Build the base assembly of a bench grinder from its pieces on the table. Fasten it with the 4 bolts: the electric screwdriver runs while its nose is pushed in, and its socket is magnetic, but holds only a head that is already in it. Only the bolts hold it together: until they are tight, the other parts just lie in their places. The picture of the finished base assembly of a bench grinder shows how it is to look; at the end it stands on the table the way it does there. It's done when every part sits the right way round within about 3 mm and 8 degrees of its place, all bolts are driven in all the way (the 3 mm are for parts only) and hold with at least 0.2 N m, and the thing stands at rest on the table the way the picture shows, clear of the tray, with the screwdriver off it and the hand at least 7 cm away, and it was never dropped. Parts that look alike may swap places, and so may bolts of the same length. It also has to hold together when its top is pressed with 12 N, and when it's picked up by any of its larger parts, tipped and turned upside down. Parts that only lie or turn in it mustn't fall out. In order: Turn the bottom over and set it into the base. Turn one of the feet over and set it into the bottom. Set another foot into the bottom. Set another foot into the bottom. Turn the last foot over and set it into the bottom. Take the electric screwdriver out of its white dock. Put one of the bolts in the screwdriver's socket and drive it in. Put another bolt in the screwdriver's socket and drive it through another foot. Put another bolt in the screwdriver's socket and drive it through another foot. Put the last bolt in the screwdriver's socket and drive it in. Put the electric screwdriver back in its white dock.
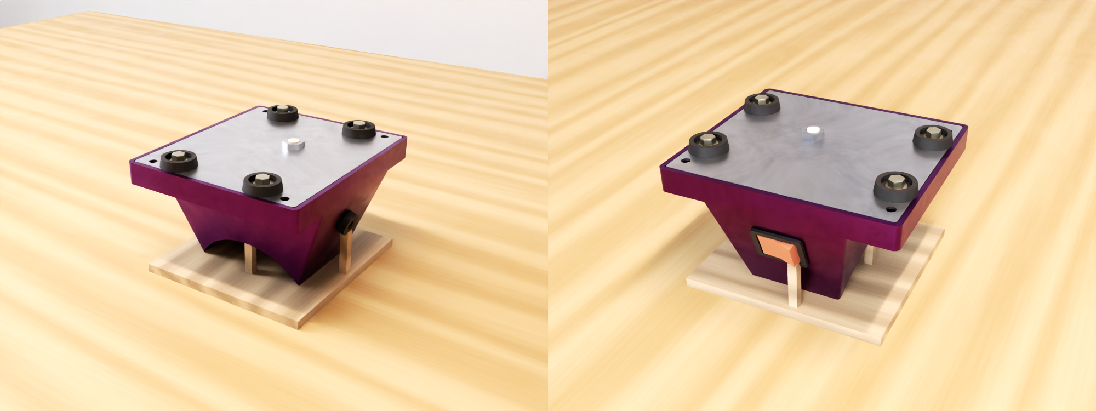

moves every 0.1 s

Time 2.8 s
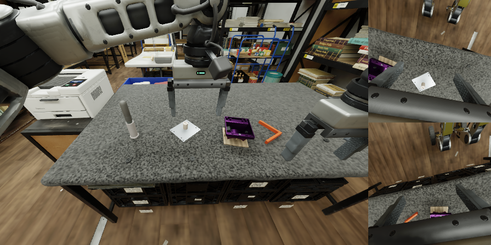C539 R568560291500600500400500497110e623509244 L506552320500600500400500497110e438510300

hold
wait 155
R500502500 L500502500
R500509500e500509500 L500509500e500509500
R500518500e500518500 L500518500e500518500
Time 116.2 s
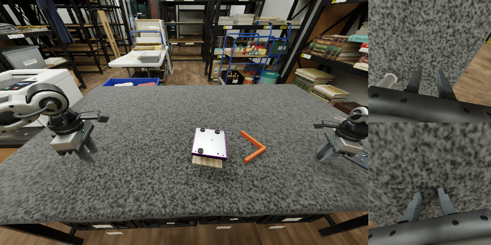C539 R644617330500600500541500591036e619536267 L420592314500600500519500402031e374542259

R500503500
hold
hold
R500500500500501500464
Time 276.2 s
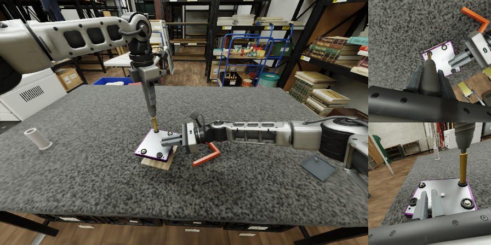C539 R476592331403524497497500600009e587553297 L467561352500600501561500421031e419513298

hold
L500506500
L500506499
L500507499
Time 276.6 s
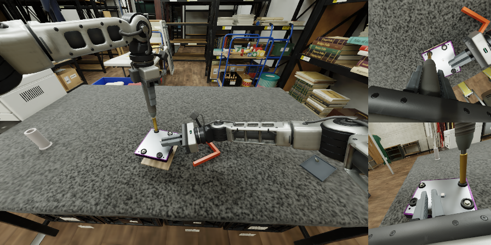C539 R476592331403524497497500600009e587553297 L467561352500600501561501421031e419514298

hold
L499507500
L499507500
L499507500
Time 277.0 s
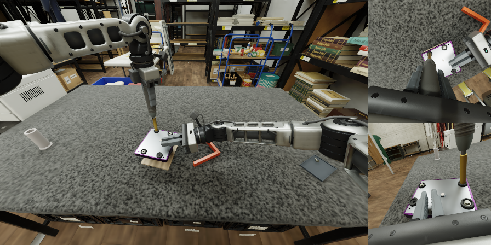C539 R476592331403524497497500600009e587553297 L467562352500600501561501421031e419514298

hold
L500508500
hold
hold
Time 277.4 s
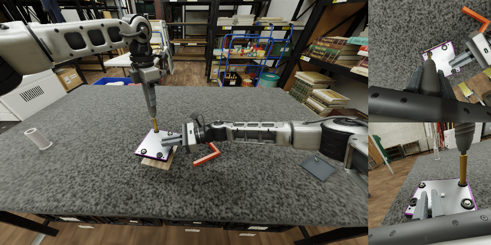C539 R476592331403524497497500600009e587553297 L467562352500600501561501421031e419514298

L499508500
L499508500
L499509500
hold
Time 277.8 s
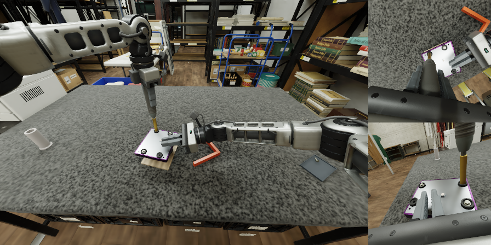C539 R476592331403524497497500600009e587553297 L467562352500600501561501421031e419514298

hold
L499509500
hold
hold
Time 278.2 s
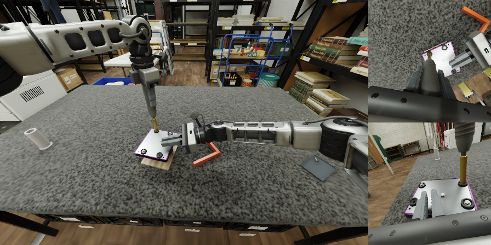C539 R476592331403524497497500600009e587553297 L467562352500600501561500421031e419514298

hold
L500509501
hold
hold
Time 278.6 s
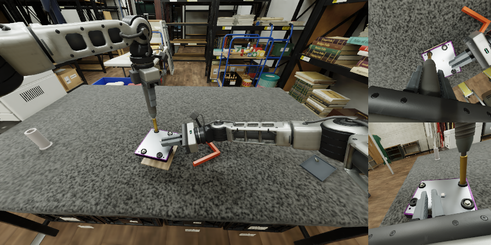C539 R476592331403524497497500600009e587553298 L467562352500600501561500421031e419514298

hold
hold
hold
hold
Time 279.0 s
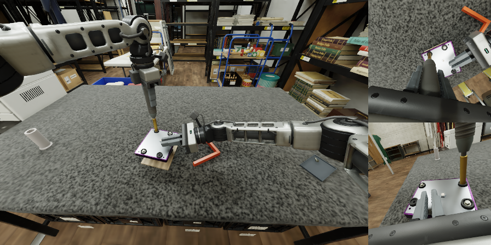C539 R476592331403524497497500600009e587553298 L467562352500600501561500421031e419514298

hold
hold
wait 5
L499505500
L499501500e500497499
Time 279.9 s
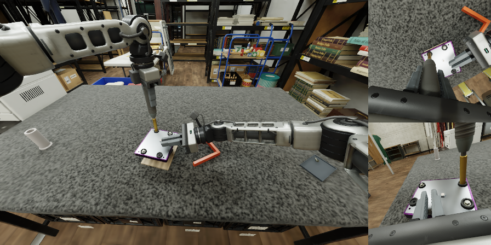C539 R476592331403524497497500600009e587553297 L467562352500600501561500421031e419514298

L499498501
L499498500
L500503500
L500507500
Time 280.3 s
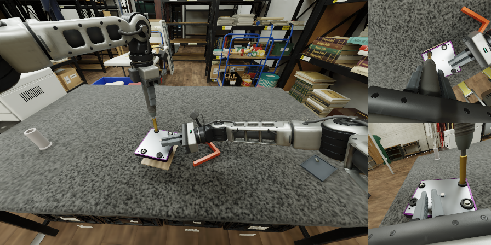C539 R476592330403524497497500600009e587552297 L467561352500600500561500421031e419513297

R500500500 L500510500
L500510500
hold
hold
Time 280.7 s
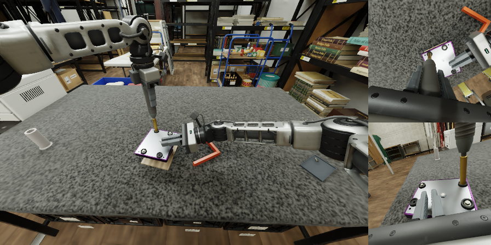C539 R476592331403524497497500600009e587552298 L467562352500600501561501421031e419513298

hold
hold
hold
hold
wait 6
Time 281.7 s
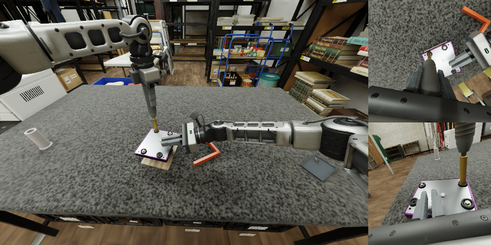C539 R476592331403524497497500600009e587552298 L467562352500600501561501421031e419513298

hold
hold
hold
hold
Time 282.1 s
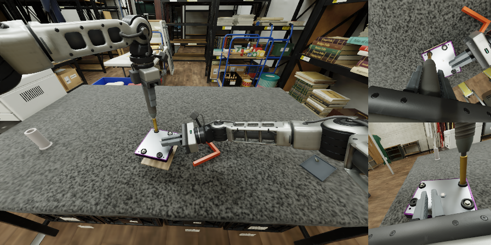C539 R476592331403524497497500600009e587552298 L467562352500600501561501421031e419513298

R500502501
R500504501
R500506501
R499507501
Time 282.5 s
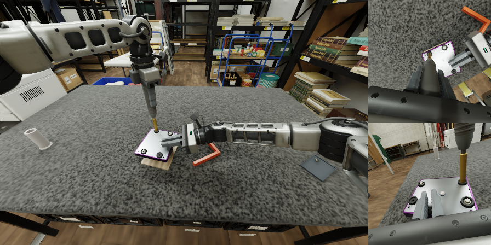C539 R476594331403524497497500600009e587553297 L467562352500600501561501421031e419513298

R499508500
R499507500 L499507500
R499505501 L499502500
R499504502500500499500e498497502 L500496500
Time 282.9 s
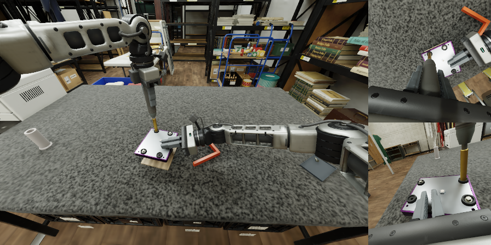C539 R476595331403523497497500600009e586555297 L467562352500600501561500421031e419513298

L500491500
L500487500
L500484500
L501487500
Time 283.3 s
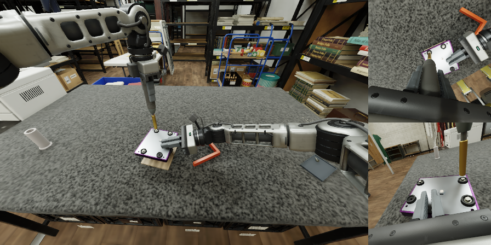C539 R476595331403524497497500600009e585554298 L467557351500600500561500421031e420511297

R502501500 L500492501
R504498500
R506492500
R507486500
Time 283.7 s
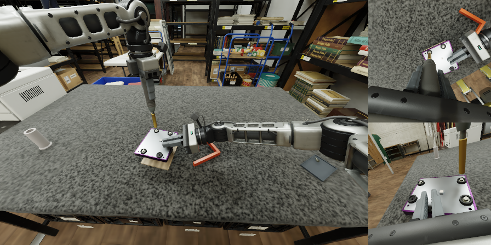C539 R477594331403524497497500600009e587552297 L467555351500600500561500421031e421510297

R514486500502500498500
R522490500504499496500
R532497500506498494500
R540503500508497491500
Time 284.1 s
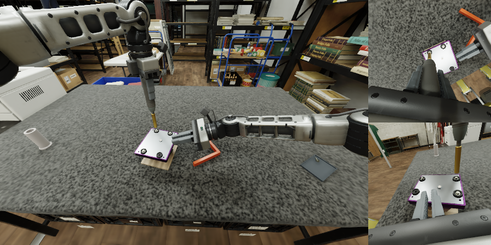C539 R489590331405532498495494600009e594545295 L467555351500600500561500421031e421510297

R548506501509496489500e523474487
R552507502510496487500 Le500498500
R554508500510495487500
R555508499510494487500
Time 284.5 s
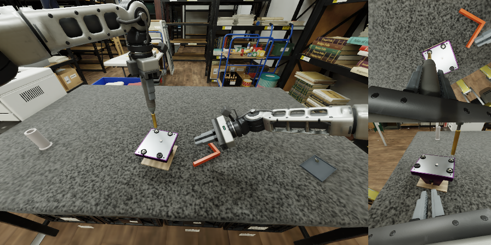C539 R509593331412547498488482598009e604535288 L467555352500600500561500421031e421510297

R556510499510493487500
R555508500510493487500
R555509500510493486500
R555510500509492486500
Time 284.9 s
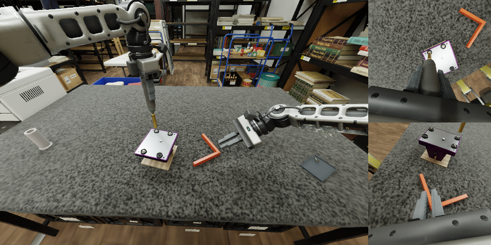C539 R536597331424565498472470591009e612530279 L467556351500600500561500421031e420510297

R555511501508492487500
R556511501508492487500
R555510501508491487500e511505483
R554509501508491487500
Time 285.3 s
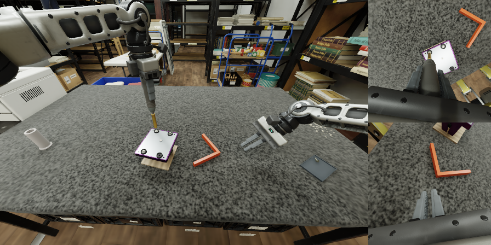C539 R560601331438579498455466583009e617530271 L467556352500600500561500421031e420510297

R555510501507491486500
R555509501506490486500
R555508499506490487500
R556507499506490487500
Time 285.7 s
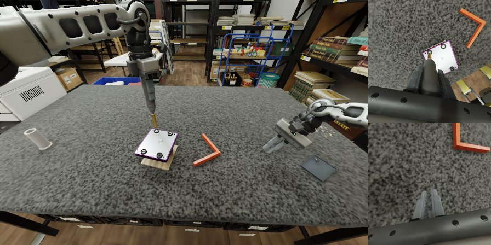C539 R584605331455589499437469572009e620531265 L467556351500600500561500421031e420510297

R556507499505489486500
R556506500504489486500
R556506501504489487500
R556506502504489487500
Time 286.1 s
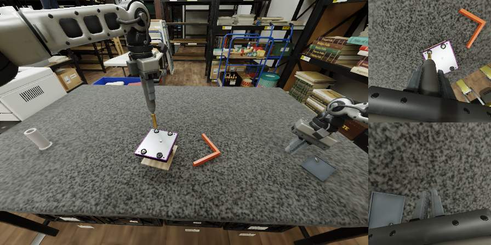C539 R609608331474597499421479558009e621532263 L467556352500600500561500421031e420510297

R556507502503489486500
R556508502502489486500
R552507501502490487500
R546505501501491489500
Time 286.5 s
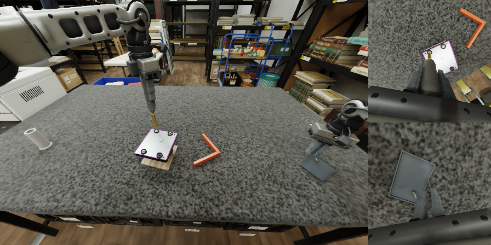C539 R632611331493600500410494544009e621533264 L467556351500600500561500421031e420510297

R534503501501493492500
R521503500501496495500
R510502500500498497500
R503500500
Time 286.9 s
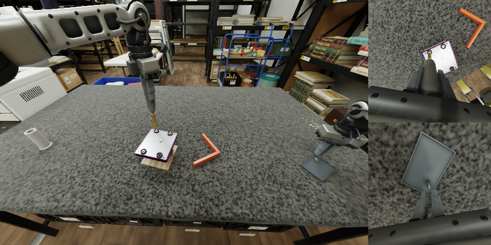C539 R640612331499600499408500539009e620534266 L467556352500600500561500421031e420510297

R500500500
R500500500
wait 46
R500501499
R499504498501502500500
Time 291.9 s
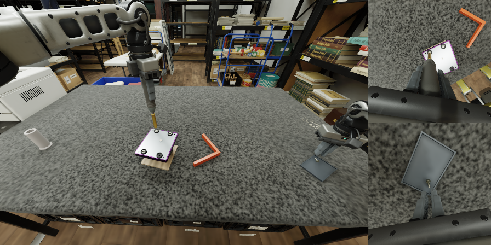C539 R640612331500600500408500539009e620534266 L467556351500600500561500421031e420510297

R498507496
R498509495500502500500
R499510497500502500500
R499508499
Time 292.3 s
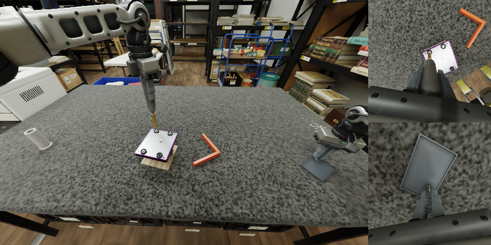C539 R640616330500600500409500542009e621535265 L467556351500600500561500421031e420510297

R499504500500501500500
R499501500
hold
hold
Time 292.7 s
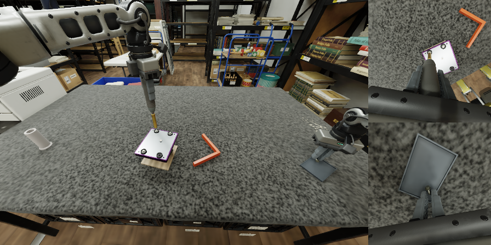C539 R639617330500600500410500543009e621535265 L467556351500600500561500421031e420510297

R500500500500500500503
R499500499500500500503
R499501499500500500496
R500501498
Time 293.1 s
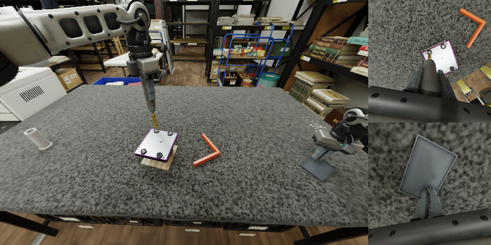C539 R639617329500600500410500543006e621535265 L467556351500600500561500421031e420510297

R500501497
R500500496
R500500495
R500500494
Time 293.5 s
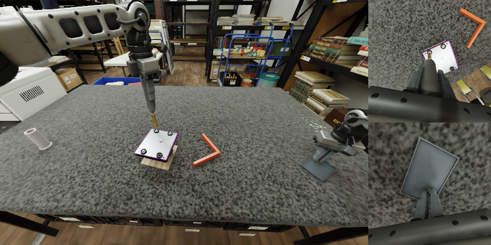C539 R639617328500600500410500543006e621535263 L467556351500600500561500421031e420510297

R500500495
R500500497
R500500499500500500503
hold
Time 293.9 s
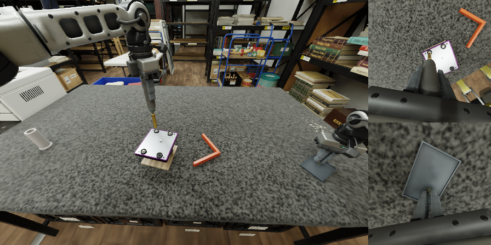C539 R639617326500600500410500543009e622535262 L467556351500600500561500421031e420510297

R501500501
R500501501
R499502501
R499502500
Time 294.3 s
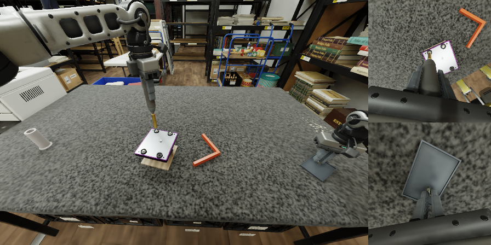C539 R639618327500600500410500543009e622535262 L467556351500600500561500421031e420510297

R500502500
hold
hold
R500500500500500500491
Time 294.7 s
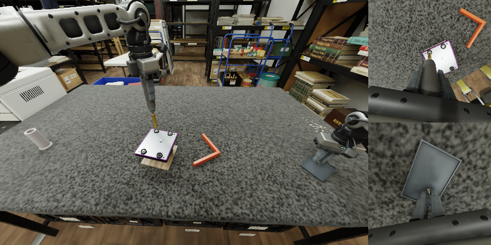C539 R639618327500600500410500543009e622535262 L467556351500600500561500421031e420510297

hold
hold
hold
hold
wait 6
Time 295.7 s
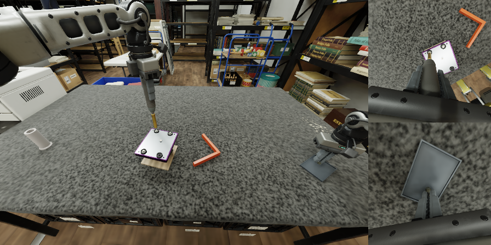C539 R639618327500600500410500543004e622535262 L467556351500600500561500421031e420510297

R500499500 L503498498
R500497500 L508497496
R499495500 L516495493
R499492499 L526493488
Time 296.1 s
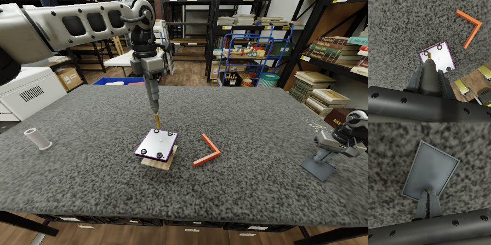C539 R638616327500600500410500543004e622535262 L472554349500600500561500421031e422510297

R494490500500501502500 L535490485
R485489501500503505500 L541488482
R472489502499506509500 L545487481
R460491501499509513500 L545486481
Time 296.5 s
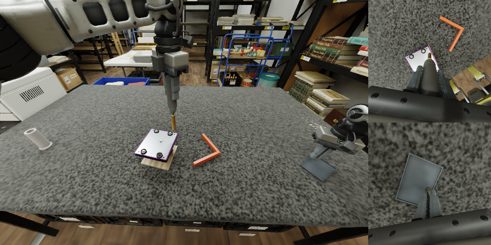C539 R630612327490600500413491549004e623534260 L490550341500600500561500421031e432507298

R450493501498511516500 L544486481
R445494501498511517500 L543487481
R443493502497511518500 L539491482
R443492502496511518500 L533495486
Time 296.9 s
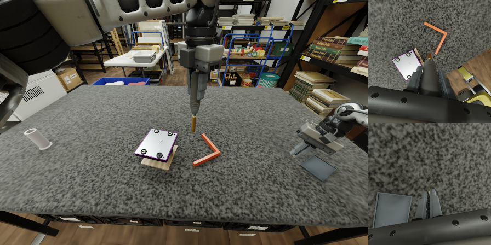C539 R606609328465594500427473563004e623534260 L508545334500600500561500421031e445503298

R443491503495511518500 L524500490
R443491504495511518500e497499507 L513504494
R443490505495511518500 L505505497
R443490504494510518500 L502504499
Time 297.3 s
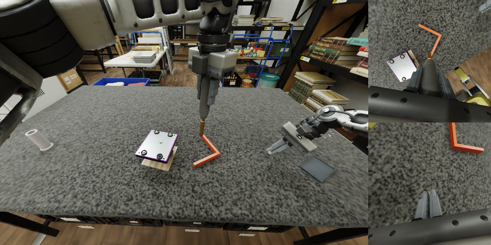C539 R581606330442581501448462576004e622536262 L513548331500600500561500421031e450504298

R444490503493510518500
R444490503492509518500 L500500500
R445490502491508517500e494504513
R445489502491508517500
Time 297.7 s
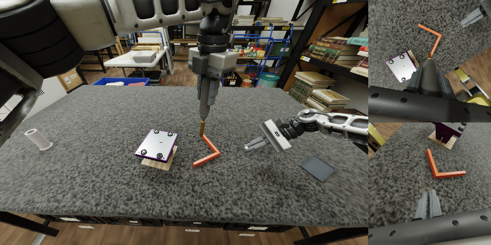C539 R559602331425566500466461586004e619538267 L513548331500600500561500421031e450504298

R446489502491508518500
R446491501491507518500
R445491501490506518500e488512518
R444489502490505518500
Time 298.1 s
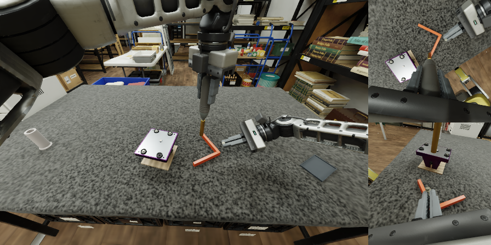C539 R535597332410544501485468594004e615542274 L513547331500600500561500421031e451504297

R449488503490504516500
R457490502491504514500
R468493502493503511500
R480496502496502508500
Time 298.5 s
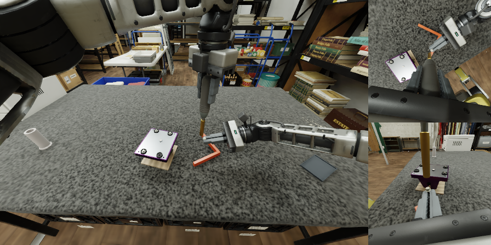C539 R515592333403523501496480598004e609548280 L513547331500600500561500421031e451504297

R489498501498501504500
hold
hold
hold
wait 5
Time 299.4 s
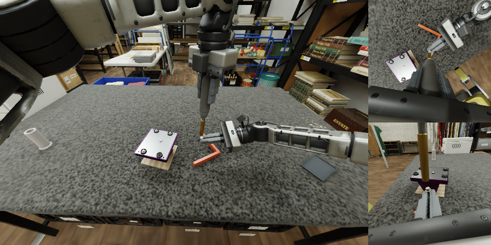C539 R513592333402521501497481598004e608550281 L513547331500600500561500421031e451504297

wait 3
L501501500
L502503502
L502506503
L501507502
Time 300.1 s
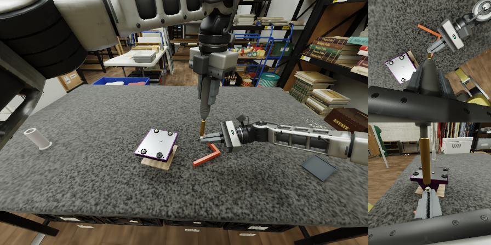C539 R513592333402521501497481598004e608550281 L514549332500600500561500421031e451505298

L501507501
R500499500 L500504500
L500502499
L500502499
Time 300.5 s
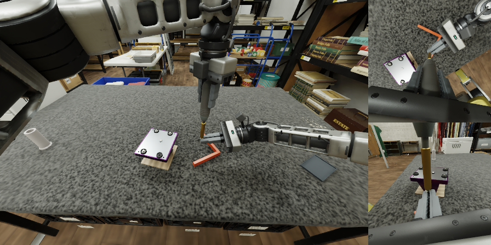C539 R513592333402521501497481598004e608550281 L514551332500600500561500421031e451506298

hold
R500499500500500501500 L500501499
L500500498
L500500497
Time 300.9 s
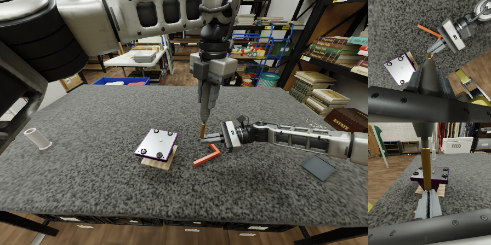C539 R513592333402521501497481598004e608550281 L514552332500600501561500421031e451506298

R500499501499500500500
R500499501497500500500
R500499500494500501500
R500499499492500501500 L499501499
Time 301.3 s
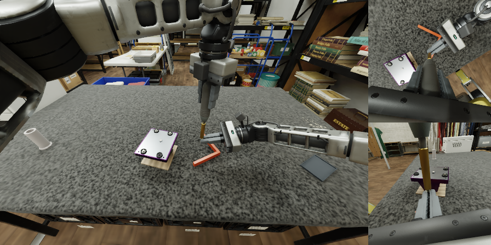C539 R513592333402521500497486599004e608550282 L514551332500600502561501421031e451506298

R500499499490501500500e498495503 L499501500
R501499499490501500500
R501499499493500500500 L500501500
R501500500496500500500 L500503500
